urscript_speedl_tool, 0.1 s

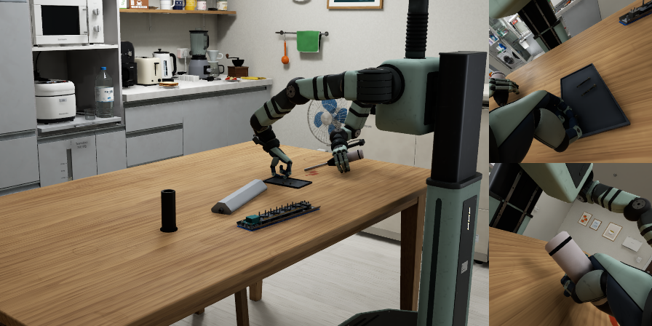R 386 543 2250, 19 80 -57, -36 -48 -80, 0, tips 12 42 99, 18 42 102, 4 30 98, -10 37 99. L 133 566 2186, -15 96 -25, -96 -8 27, 0, tips 15 -33 90, 16 -44 91, 6 -37 58, -9 -34 52. Base. Camera 1326, 0 23 97, 100 -1 0

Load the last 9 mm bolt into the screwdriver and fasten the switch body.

speedl(in_tool([0.000, 0.000, 0.000, 0.00, 0.00, 0.00]), a=5) # right
rq_move(255) # right
set_thumb([0.000, 0.000, 0.000]) # right
set_index([0.000, 0.000, 0.000]) # right
set_middle([0.000, 0.000, 0.000]) # right
set_ring([0.000, 0.000, 0.000]) # right
speedl(in_tool([0.017, -0.003, -0.043, 0.00, 0.00, 0.00]), a=5) # left
rq_move(255) # left
set_thumb([0.000, 0.000, 0.000]) # left
set_index([0.000, 0.000, 0.000]) # left
set_middle([0.000, -0.001, -0.012]) # left
set_ring([0.000, 0.000, -0.016]) # left
set_base([0.000, 0.000, 0.00])
